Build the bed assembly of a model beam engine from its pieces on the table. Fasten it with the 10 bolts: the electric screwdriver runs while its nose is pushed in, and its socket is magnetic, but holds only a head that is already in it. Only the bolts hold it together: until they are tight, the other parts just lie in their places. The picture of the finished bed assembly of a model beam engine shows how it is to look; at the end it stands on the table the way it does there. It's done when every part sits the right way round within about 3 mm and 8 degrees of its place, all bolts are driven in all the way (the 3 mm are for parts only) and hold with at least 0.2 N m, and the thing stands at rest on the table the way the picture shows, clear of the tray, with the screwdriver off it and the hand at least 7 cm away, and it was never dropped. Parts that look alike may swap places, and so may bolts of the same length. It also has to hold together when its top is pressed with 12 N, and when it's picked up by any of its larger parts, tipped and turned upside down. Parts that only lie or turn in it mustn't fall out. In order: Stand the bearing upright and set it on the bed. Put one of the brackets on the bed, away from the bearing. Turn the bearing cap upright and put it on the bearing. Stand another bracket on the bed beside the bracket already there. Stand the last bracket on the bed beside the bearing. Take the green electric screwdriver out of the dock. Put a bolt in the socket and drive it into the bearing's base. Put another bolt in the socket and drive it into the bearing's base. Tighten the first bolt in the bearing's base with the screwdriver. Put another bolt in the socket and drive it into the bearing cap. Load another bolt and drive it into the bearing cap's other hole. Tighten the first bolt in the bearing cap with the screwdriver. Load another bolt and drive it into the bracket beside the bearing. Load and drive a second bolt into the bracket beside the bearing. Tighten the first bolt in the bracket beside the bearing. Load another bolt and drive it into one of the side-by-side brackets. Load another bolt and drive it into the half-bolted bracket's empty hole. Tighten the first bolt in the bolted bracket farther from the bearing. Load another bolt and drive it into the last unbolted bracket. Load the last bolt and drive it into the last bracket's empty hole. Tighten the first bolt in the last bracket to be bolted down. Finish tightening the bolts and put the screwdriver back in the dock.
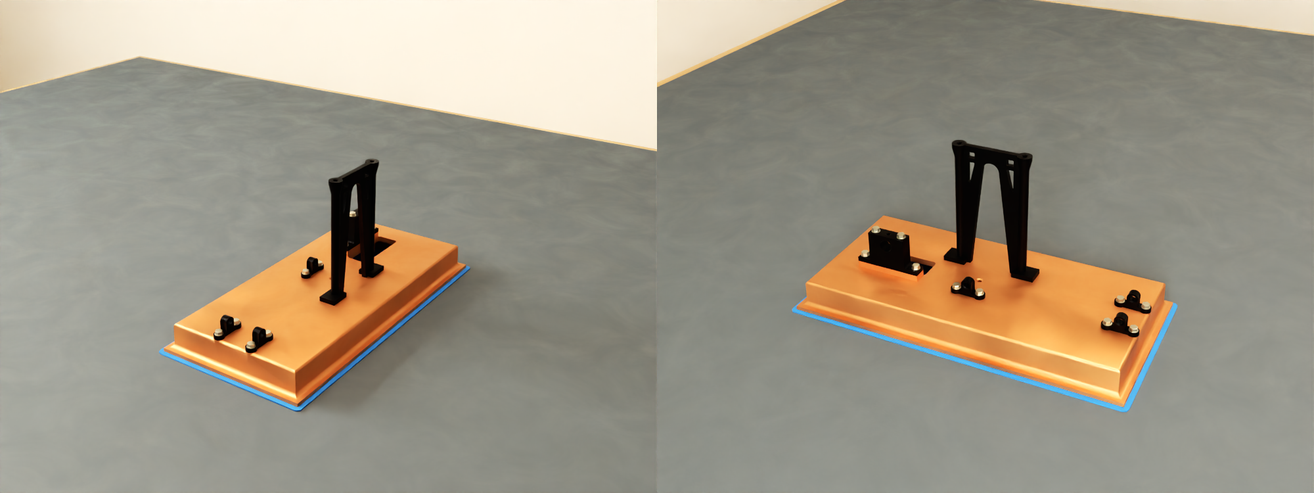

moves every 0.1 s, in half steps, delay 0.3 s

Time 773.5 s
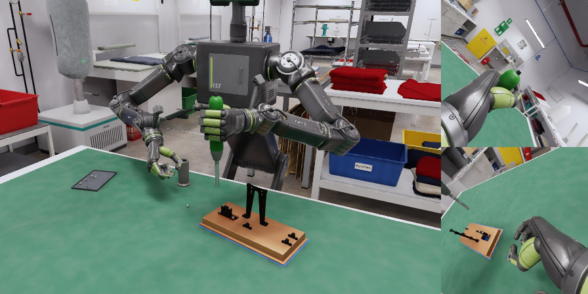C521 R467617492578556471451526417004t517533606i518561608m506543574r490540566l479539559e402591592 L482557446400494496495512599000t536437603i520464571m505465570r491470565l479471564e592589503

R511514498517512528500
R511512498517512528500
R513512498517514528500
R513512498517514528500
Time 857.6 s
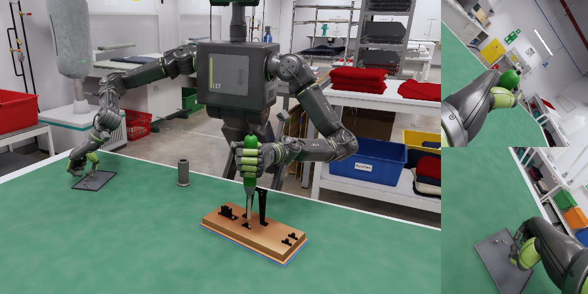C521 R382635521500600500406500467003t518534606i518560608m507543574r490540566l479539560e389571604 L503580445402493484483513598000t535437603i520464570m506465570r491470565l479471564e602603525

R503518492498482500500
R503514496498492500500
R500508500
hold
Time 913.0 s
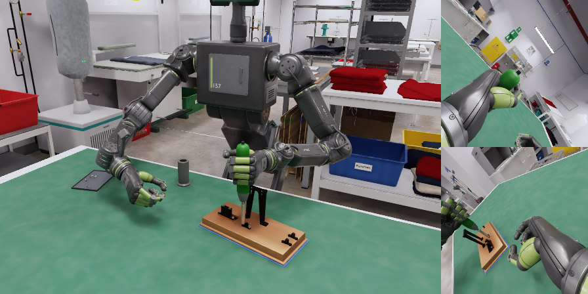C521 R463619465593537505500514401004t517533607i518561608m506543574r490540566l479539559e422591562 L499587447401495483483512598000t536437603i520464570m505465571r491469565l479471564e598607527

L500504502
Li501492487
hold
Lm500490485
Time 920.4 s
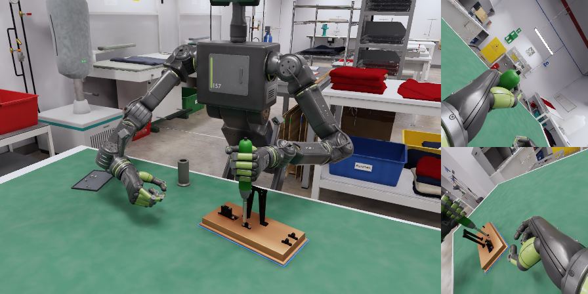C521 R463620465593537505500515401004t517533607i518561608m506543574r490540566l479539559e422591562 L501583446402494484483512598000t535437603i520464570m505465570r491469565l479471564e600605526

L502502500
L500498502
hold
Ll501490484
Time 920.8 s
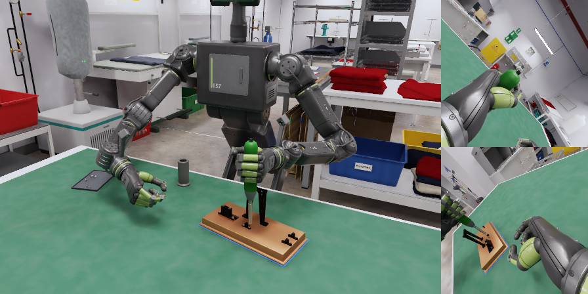C521 R463619465593537505500515401004t517533607i518561608m506543574r490540566l479539559e422591562 L504584444401494484483513598000t535437603i520464570m505466569r491469565l478471564e601604526

hold
Li502492486
hold
hold
Li501492486m500489486r499487488
Lm500489487
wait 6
Lm500489487
Ll500490484
hold
hold
hold
hold
Lm500489488
hold
hold
hold
hold
hold
Lm500490486
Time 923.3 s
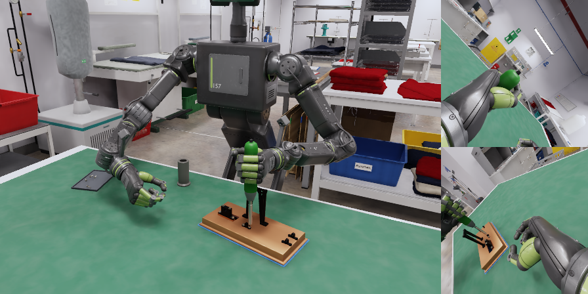C521 R463619465593537505500515401004t517533607i518561608m506543574r490540566l479539559e422591562 L504584444402494484483513598000t536437603i520464570m506465571r491469565l479471564e601604526

Ll499491484
hold
hold
Lr498487489
hold
Ll500490484
Lm500490485
Ll501490484
hold
hold
hold
Lm500490485r499487488
hold
hold
Lm500490485
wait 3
L497498504
Li501492487
L497500504
L499500504m500489487
L499502504l500490485
hold
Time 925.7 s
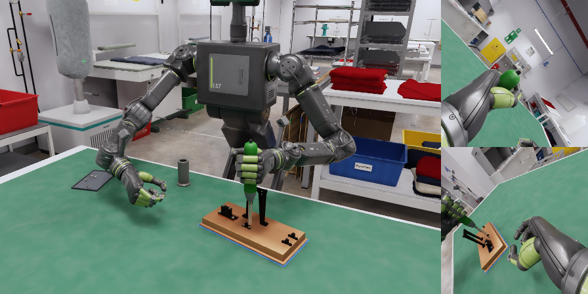C521 R463619465593537505500515401004t517533607i518561608m506543574r490540566l479539559e422591562 L503584444401494484483513598000t536437603i520464570m506466569r491469565l479471563e600605527

L497500504
L497500504
L495500503
L496500501
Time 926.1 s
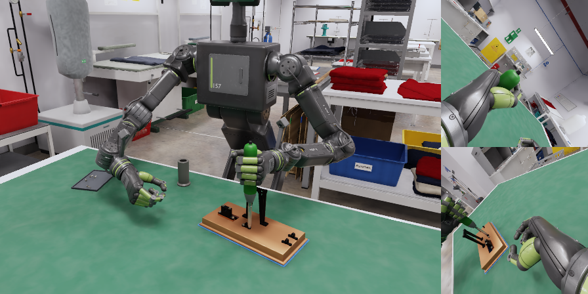C521 R463619465593537505500515401004t517533607i518561608m506543574r490540566l479539559e422591562 L503585444402494484483513598000t536437603i520464570m506466570r491469565l479471563e600605527

L495502503
L495502503
L495502503
Li501492486m499489487
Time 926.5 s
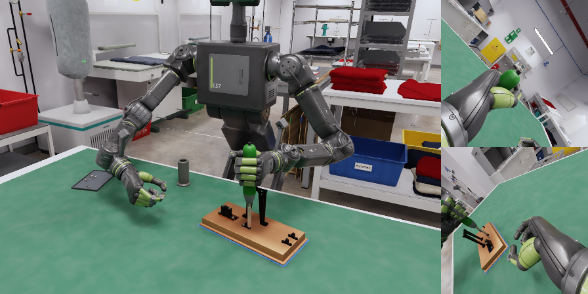C521 R463619465593537505500514401004t517533607i518561608m506543574r490540566l479539559e422591562 L503587444401495484483513598000t536437603i520464570m506466570r491469565l479470563e599606527

hold
hold
hold
Lm500489488
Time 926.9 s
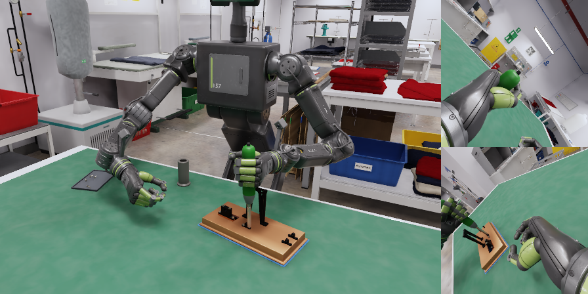C521 R463619465593537505500514401004t517533607i518561608m506543574r490540566l479539559e422591562 L502587444401495484483513598000t536437603i520464570m506466570r491469565l479470563e599606527

hold
L500502502r498487488
hold
hold
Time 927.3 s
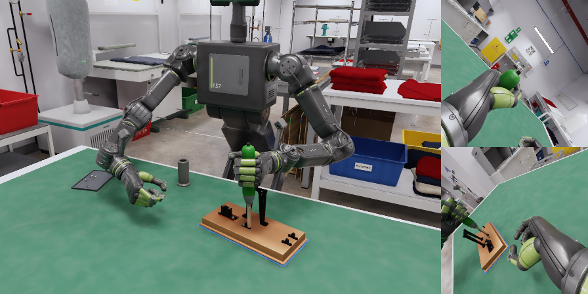C521 R463619465593537505500514401004t517533607i518561608m506543574r490540566l479539559e422591562 L502587444401496484484513598000t536437603i520464570m505466570r491469565l479470563e599605527

hold
Lm500490486
R497498504t500500499i500499499
R485500514503504507500t500503498i500497498m500500499r500500499l500500499
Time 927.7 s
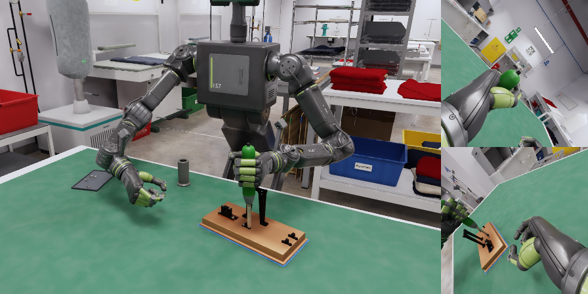C521 R463619465593537505500514401004t517533607i518561608m506543574r490540566l479539559e422591562 L502587444401496484484513598000t536437603i520464570m505465571r491469565l479471563e599606527

R471500527506510511500t500504498i500495498m500500497r500500497l500500497
R454504540509516518500e439490556
R440508550510520522500m500500497r500500497
R435504555512520525500t500498501i499502501m500500502r500500502l500500502 L500502502m500490485
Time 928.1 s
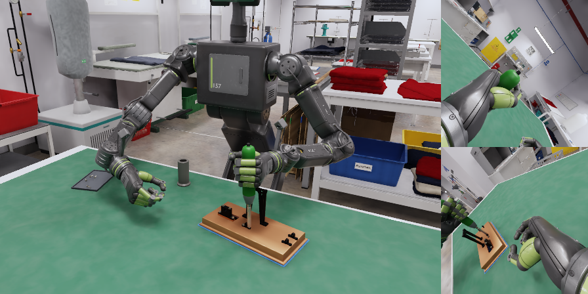C521 R461620466592539504498515401003t517533606i518561607m506543574r490540566l479539559e420591563 L502587444401495484484513598000t536437603i520464570m505465571r491469565l479471563e599606527

R437504556514520525500i499503502r500500502l500500502
R438502552514520525500m500500502 L500504502
R440504552514522523500m500501502r500500501l500500502 Lm500490485
R437502554514522525500l500500501 L500504500
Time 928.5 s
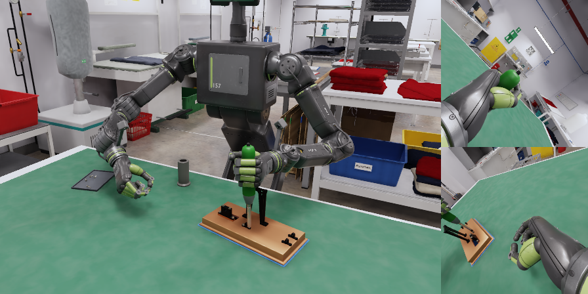C521 R449622476585553495481522404000t517537605i519557606m506543571r490540563l479539557e406588577 L502587444401496484484513598000t536437603i520464570m505465571r491469565l479471563e599605527

R437502554514520525500
R437502554514520525500e471466546
R438504552514520525500
R438504550514520525500
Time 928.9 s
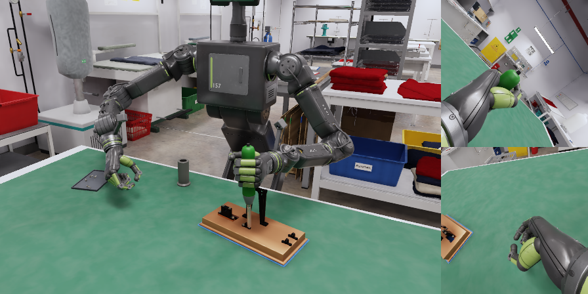C521 R433623488570571488459526413003t517534606i518560608m506544574r490540566l479539559e394578593 L502587444401496484484513598000t536437603i520464570m506466570r491469565l479470563e599605527

R438506548514522525500 L502504502m500489487
R438506550512522525500
R438506550514520525500 Lr499487488
R438504548514520525500
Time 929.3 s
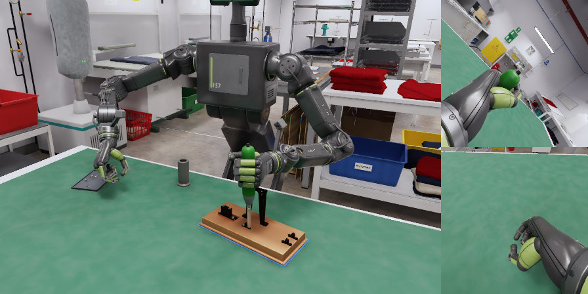C521 R418625500553584486440525424003t517534606i518560608m506544574r490540566l479539559e390573601 L502587444401496484484513598000t536437603i520464570m506466570r491469565l479470563e599605527

R438504548514522525500
R440504548513522527500e492482519
R440504548513520527500
R440506548514520525500
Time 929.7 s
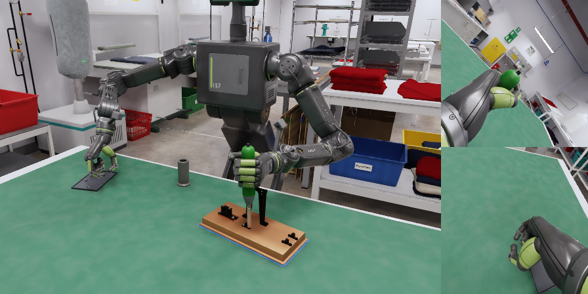C521 R403627511534593488425519437003t517534606i518560608m506544574r490540566l479539559e389570608 L502587444401496484484513598000t536437603i520464570m506466570r491469565l479470563e599606527

R440510548514522525500 L500504502
R443514546514520523500
R452516540511516520500
R471522525506510513500 L502504500
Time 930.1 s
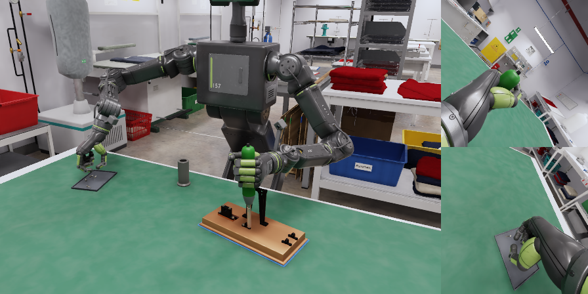C521 R391629520516598493414510450003t517534606i518560608m506544574r490540566l479539559e388567611 L502587444401496484484513598000t536437603i520464570m506466570r491469565l479470563e599606527

R488528510503504507500 Lm500489488
R497520504502502502500
hold
hold
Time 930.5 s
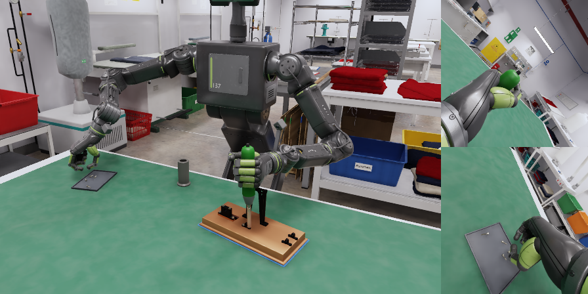C521 R380634529501600500408501462003t517534606i518560608m506544574r490540566l479539559e388569613 L502588444401496484484514598000t536437603i520464570m506466570r491469565l479470563e599606527

L502506502
hold
L500504500m499489488
hold
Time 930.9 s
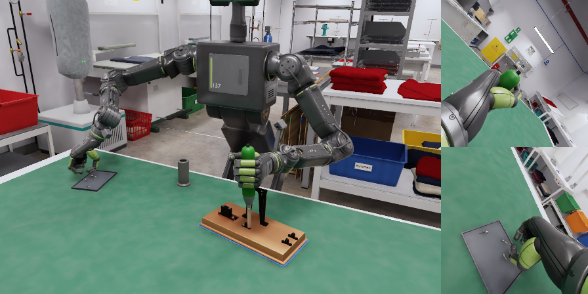C521 R379636529500600500407500463003t517534606i518560608m506544574r490540566l479539559e388569612 L502588444401496484484513598000t536437603i520464570m506466570r491469565l479470563e599606527

L502506500
hold
hold
Lm500490486r498487488
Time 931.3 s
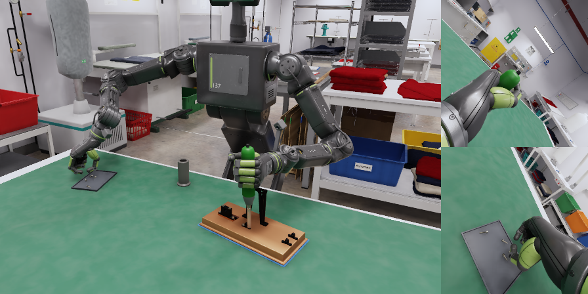C521 R379636529500600500407500462003t517534606i518560608m506544574r490540566l479539559e388569612 L502588444401496484484513598000t536437603i520464570m505465570r491469565l479470563e599606527

hold
Lr498488488
hold
hold
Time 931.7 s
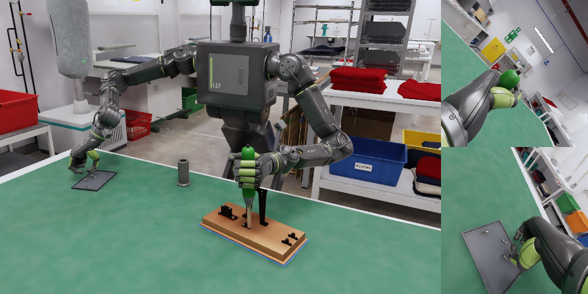C521 R379636529500600500407500462003t517534606i518560608m506544574r490540566l479539559e388569612 L502588444401496484483513598000t536437603i520464570m505465571r491469565l479470563e599606527

L502502500
L502500500m500490485
L500500502
L500498502
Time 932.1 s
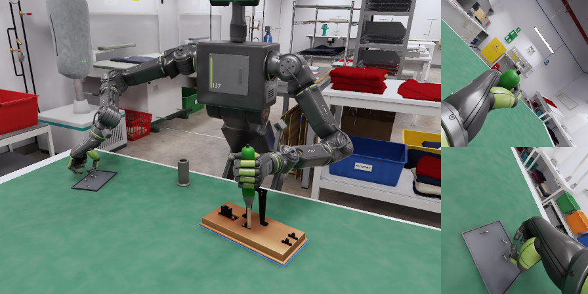C521 R379636529500600500407500462003t517534606i518560608m506544574r490540566l479539559e388569612 L502588444401496484484514598000t536437603i520464570m505465571r491469565l479470563e599606527

Lm500490485
hold
hold
L502502502l499491484
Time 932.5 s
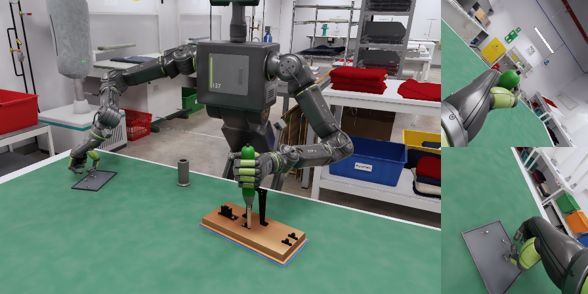C521 R379636529500600500407500462003t517534606i518560608m506544574r490540566l479539559e388569612 L502587444401496484484513598000t536437603i520464570m505466570r491469565l479470563e599606527

L502504502
L500506502m500489487
R502498500
Lr499488488l500490484
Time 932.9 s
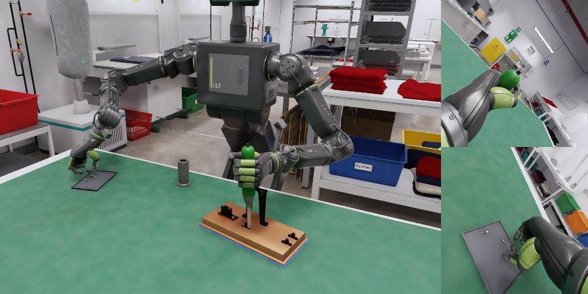C521 R379636529500600500407500462003t517534606i518560608m506544574r490540566l479539559e388569612 L502588444401496484484514598000t536437603i520464570m505466570r491469565l478471563e599606527

hold
hold
L502504500l500490484
hold
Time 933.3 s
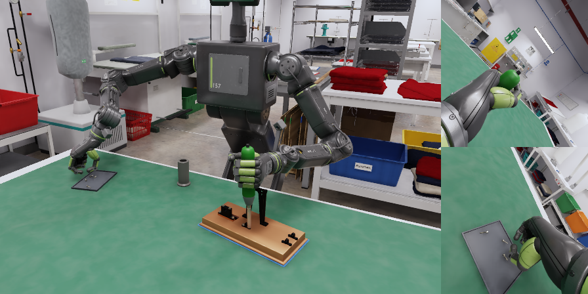C521 R380636529500600500407500462003t517534606i518560608m506544574r490540566l479539559e388569612 L502588444401496483483514598000t536437603i520464570m505466570r491469565l478471563e599606527

Ll501490484
hold
hold
L502502500
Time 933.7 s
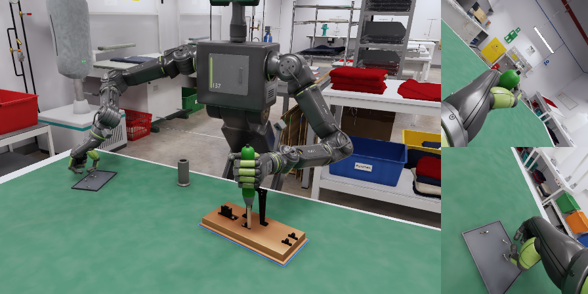C521 R379636529500600500407500462003t517534606i518560608m506544574r490540566l479539559e388569612 L502588445401496484484514598000t536437603i520464570m505466570r491469565l478471563e599606527

L504498501
L504492501
L506492501m500489487
L506490503
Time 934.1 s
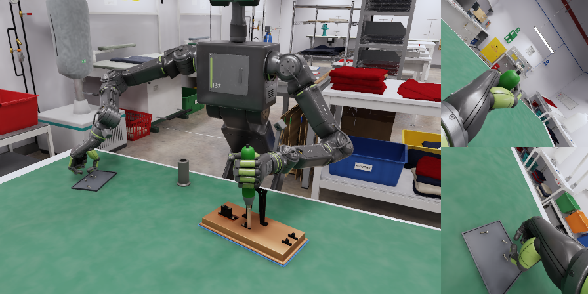C521 R379636529500600500407500462003t517534606i518560608m506544574r490540566l479539559e388569612 L502588444401496484484514598000t536437603i520464570m506466570r491469565l479470563e599606527

L505488505
L503484505
L502484502
L500486500l500491484
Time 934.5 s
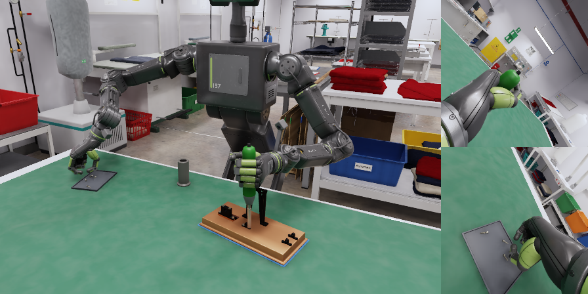C521 R379636529500600500407500462003t517534606i518560608m506544574r490540566l479539559e388569612 L503587444401495484483513598000t536437603i520464570m506466570r491469565l479470563e599606527

L500484500
L502482500
L502480500
L502482500m500489488
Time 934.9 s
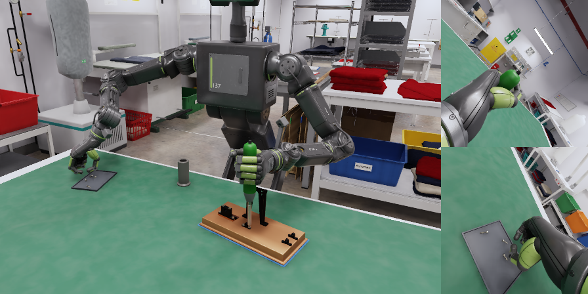C521 R379636529500600500407500462003t517534606i518560608m506544574r490540566l479539559e388569612 L503584444401494484483513598000t536437603i520464570m506466570r491469565l479470563e600605526

L502488502
hold
hold
hold
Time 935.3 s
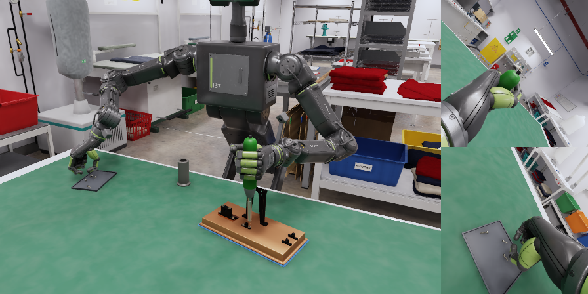C521 R380636529500600500407500462003t517534606i518560608m506544574r490540566l479539559e388569612 L503581444401494484483513598000t536437603i520464570m506466570r491469565l478471563e601603525

hold
hold
hold
hold
hold
hold
hold
hold
hold
Li501492485l500490484
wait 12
Li501492486
hold
Ll501490484
Lm499489488
hold
hold
Lm500489488
hold
hold
Ll500490484
hold
hold
hold
hold
hold
hold
Lr499488487
Ll500491484
hold
hold
hold
Lm500489487
Lr499487488
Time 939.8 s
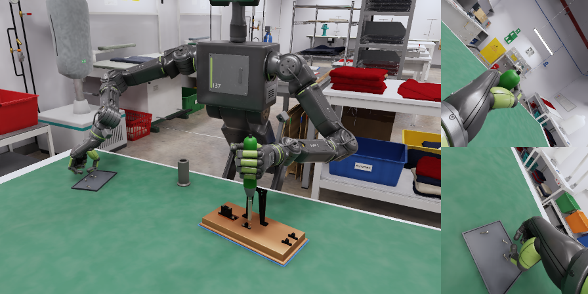C521 R380636529500600500407500462003t517534606i518560608m506544574r490540566l479539559e388569612 L503581444401494484483513598000t536437603i520464570m505465570r491470565l478471563e601603525

hold
hold
Lm500490486r498487488
hold
hold
Ll500490485
hold
hold
hold
Lm500490485
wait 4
Lr499487489
hold
Lm500489487
hold
hold
hold
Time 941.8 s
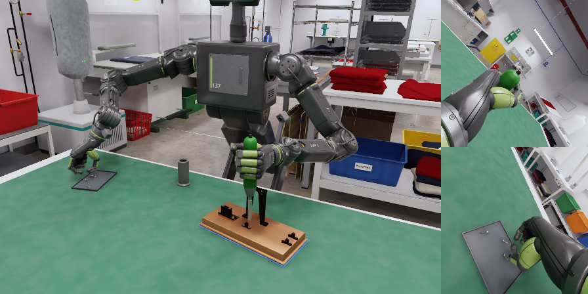C521 R380636529500600500407500462003t517534606i518560608m506544574r490540566l479539559e388569612 L503581444401494484483513598000t536437603i520464570m506466570r491469565l479470563e601603525

hold
hold
Ll501490485
Lr498488488
hold
Lm500489488
hold
hold
hold
hold
Ll500490484
hold
hold
hold
Lr499487488
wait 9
Lm500489488
hold
hold
Ll499491485
hold
hold
hold
Ll500490485
hold
Ll501490485
R502500498500496500500
R504506491500490500500
R506512487500486500500
R506518489500486502500
R505516495498490502500
R504512499
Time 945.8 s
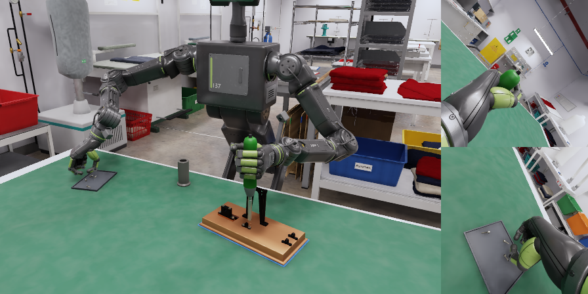C521 R380637528500600500409501459003t517534606i518560608m506544574r490540566l479539559e389569612 L503581444401494484483513598000t536437603i520464570m506466570r491469565l479470563e601603525

R502506500500498500500 Lr498488487
hold
hold
Rt500503501i501496500
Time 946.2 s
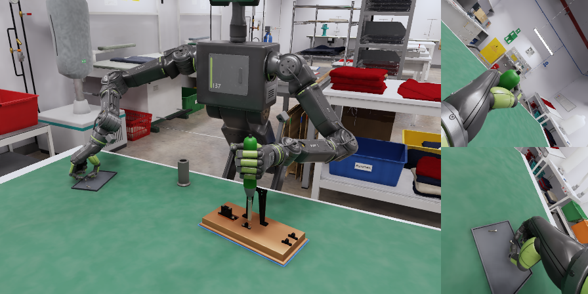C521 R381641526500600500412500452003t517534606i518560608m506544574r490540566l479539559e389571611 L503581444401494484483513598000t536437603i520464570m506466570r491469565l479470563e601603525

Rt500505501i501495500
Rt500504500i501494499
Ri500494500
R500498502t500501500i500495500 Lr499487488
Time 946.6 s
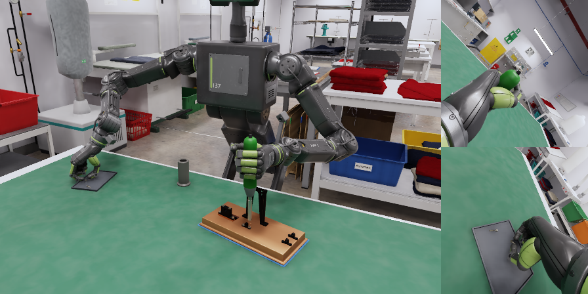C521 R381641526500600500412500452000t517536607i519557608m506544574r490540566l479539559e389571611 L503581444401494484483513598000t536437603i520464570m506466570r491469565l479470563e601603525

Rt500501500
Rt500499500i500499499 Lm499489488
Rt500502499i500497498m500500498r500500499l500500499
Rm500500497r500500498l500500498
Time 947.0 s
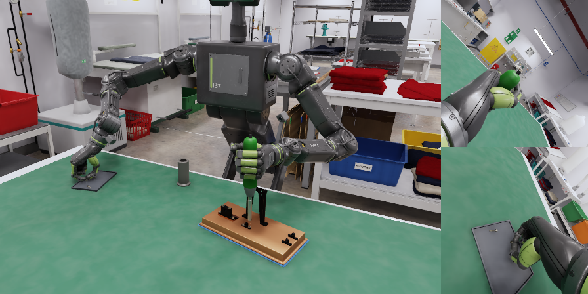C521 R381641526500600500412500452000t517539607i519552609m506544574r490540566l479539559e389571611 L503581444401494484483513598000t536437603i520464570m506466570r491469565l479470563e601603525

R504498501m500500497r500500497l500500497 Ll500491484
R508498501i500498499m500500497
R512498500r500501498l501501498 Lm500489488
R514498501
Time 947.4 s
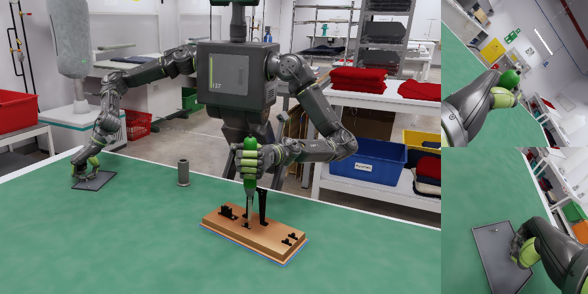C521 R381641526500600500412500452000t517539606i519551608m507544572r490540564l478539558e389571611 L503581444401494484483513598000t536437603i520464570m505466570r491469565l479470563e601603525

R514498499
R513498498
R510498500
R506498501e499494496
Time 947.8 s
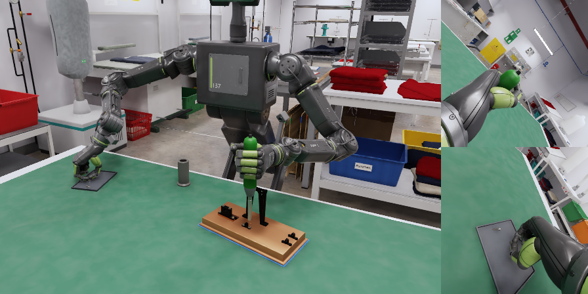C521 R383641525500600500412500452000t517539606i519551608m507544570r491541562l479540556e389572611 L503581444401494484483513598000t536437603i520464570m505466570r491469565l478471563e601603525

Le505490493
Ri500500499
Rt500501500i500502500m500500502r500500502l500500502 Ll500490484
R502498502t500496500i499506500l500499502
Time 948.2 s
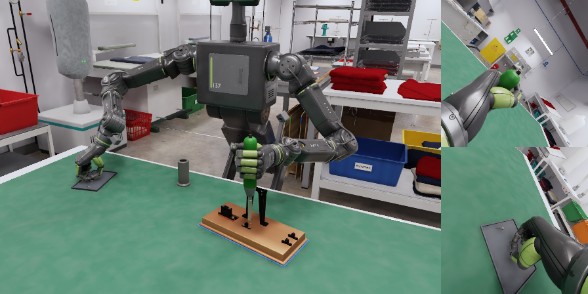C521 R385641525500600500412500452000t517539606i519551608m507544570r491541562l479540556e389571610 L503581444401494484483513598000t536437603i520464570m505466570r491469565l478471563e602603525

Rt500494500i499509500r500499503l500499503
Rt500495500i499507500m500500502r499500502
Rr499500502 Lm500489488
Rr500500501l500500501
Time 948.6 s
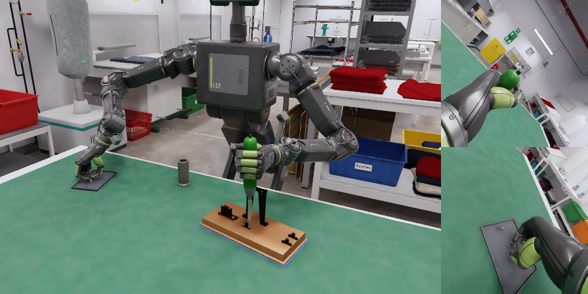C521 R385641525500600500412500452000t517538606i519554608m507544571r491541564l479540557e389571610 L503581444401494484483513598000t536437603i520464570m505466570r491469565l478471563e602602524

R500490502m500500502
R500482502
R499476506
R498474512
R496478513
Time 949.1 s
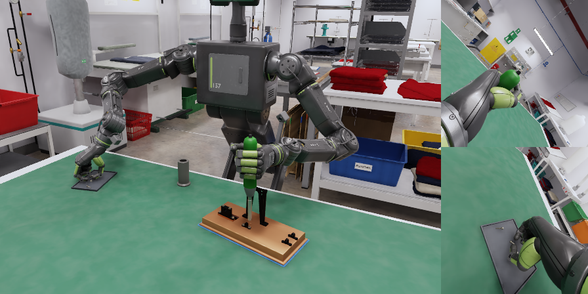C521 R385640525500600500412500452003t517534606i518560608m507544573r490541566l479539559e389571610 L503581444401494484483513598000t536437603i520464570m505466570r491469565l478471563e602602524

R494484511 Ll501490484
hold
hold
R500498502
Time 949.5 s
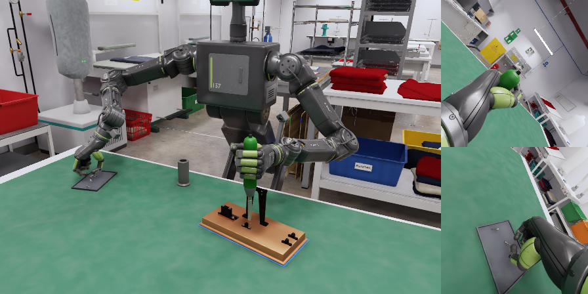C521 R384635527500600500412500452003t517534606i518560608m507544575r490541566l479539559e388568613 L503581444401494484483513598000t536437603i520464570m505466570r491469565l478471563e602602524

hold
hold
hold
Ll500490484
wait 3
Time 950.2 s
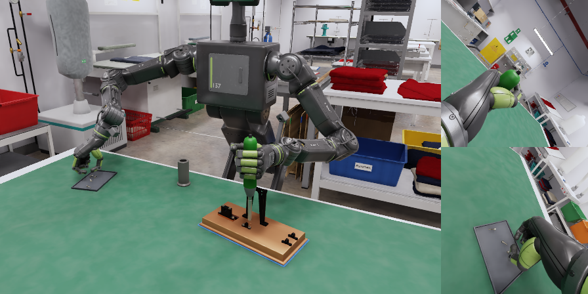C521 R383635528500600500412500452003t517534606i518560608m507544575r490541566l479539559e388568613 L503581444401494484483513598000t536437603i520464570m506466570r491469565l478471563e602602524

hold
hold
hold
hold
hold
Lm500489487
hold
hold
hold
Ll500491484
hold
hold
hold
Lm500489488
hold
hold
hold
Lr498487489
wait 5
Lr499488488
hold
hold
hold
hold
R504502499
R507510495500502500500
R510516492
R510520492498502500500 Ll500490484
R507518495
R504514499
